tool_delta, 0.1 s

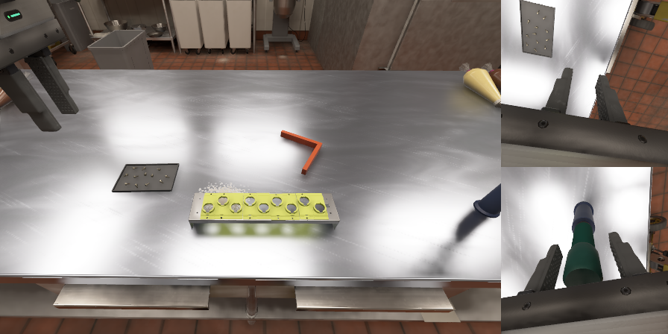R 551 257 296, 0 100 0, 0 0 -100, 61. L -252 154 254, 0 100 0, 0 0 -100, 31. Base. Head 0 45. Camera 437, 0 71 71, 100 0 0

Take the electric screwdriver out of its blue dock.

R500500501500500500495 B500500500
